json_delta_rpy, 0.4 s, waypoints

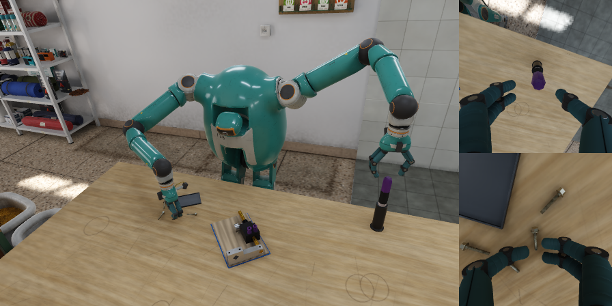R 451 -152 24, 2 3 -100, 56 83 4, 17, tips 0 -17 129, 12 16 131, -12 17 130. L 260 624 264, 0 0 -100, -26 97 0, 64, tips 0 41 145, 12 -39 147, -12 -40 147. Base. Camera 1220 502 906, -77 -37 -53, -38 92 -9

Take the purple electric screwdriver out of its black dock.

{"right": {"position": {"x": 0.0, "y": 0.0, "z": -5.0}, "rotation": {"roll": 0.0, "pitch": 0.0, "yaw": -0.2}, "thumb": {"thumb_x": 0.0, "thumb_y": 0.2, "thumb_z": 0.0}, "index": {"index_x": 0.0, "index_y": 0.1, "index_z": -0.1}, "middle": {"middle_x": 0.0, "middle_y": 0.1, "middle_z": -0.1}}, "left": {"position": {"x": -0.1, "y": -0.6, "z": -6.1}, "rotation": {"roll": 0.5, "pitch": 0.1, "yaw": 0.8}, "grip": 0.51, "thumb": {"thumb_x": 0.0, "thumb_y": 0.2, "thumb_z": 0.0}, "index": {"index_x": 0.0, "index_y": -0.4, "index_z": 0.0}, "middle": {"middle_x": 0.0, "middle_y": -0.4, "middle_z": 0.0}}}
